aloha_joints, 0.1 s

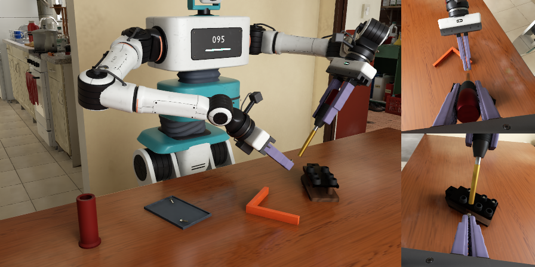R joints 69 47 -87 103 -82 36 -32, 488 -24 88, 19 74 -64, 97 -26 -1, 3. L joints 84 32 -71 76 -71 89 120, 516 75 210, -14 -51 -85, -96 26 0, 32. Torso joints 319. Base. Camera 1189 -802 480, -78 55 -29, 58 82 0
[1.458, 0.557, -1.233, 1.328, -1.238, 1.545, 2.096, 0.25, 1.206, 0.819, -1.514, 1.805, -1.439, 0.626, -0.551, 0.02, 0.319, 0.000, 0.000, 0.000]

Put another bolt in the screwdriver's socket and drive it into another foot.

[1.459, 0.557, -1.233, 1.329, -1.238, 1.546, 2.098, 0.17, 1.206, 0.776, -1.526, 1.786, -1.485, 0.604, -0.509, 0.00, 0.319, 0.000, 0.000, 0.000]
